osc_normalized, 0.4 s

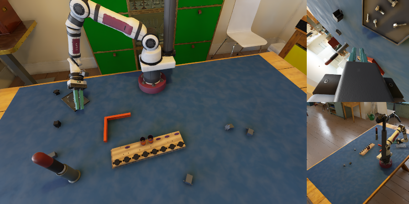R 150 -399 56, 84 -1 -55, -40 68 -61, 11. Camera 654 -95 614, -63 9 -77, 18 98 -3

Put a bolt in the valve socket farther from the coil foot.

[-0.023, -0.030, 0.010, 0.194, -0.170, -0.346, 0.72]
